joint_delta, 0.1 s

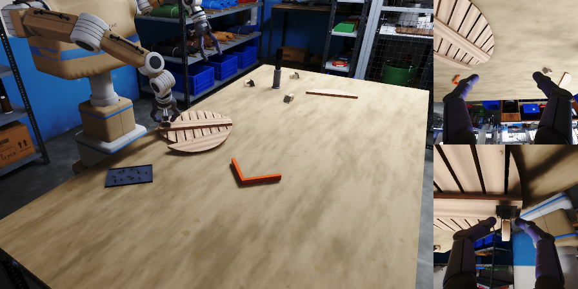R joints 92 -4 -134 59 -30 47 -49, 384 -11 52, -36 38 -86, -74 -67 2, 33, tips 0 -25 146, 0 24 147. L joints 126 41 -111 123 -74 -2 80, 435 274 260, 42 0 -91, 0 100 0, 99, tips 0 58 146, 0 -58 147. Torso joints 488. Base. Camera 1159 -856 606, -45 73 -51, 85 53 0

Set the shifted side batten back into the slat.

R518510504512494509500504t500497500i500503500 L500500500500500500500501t500500500i500500500
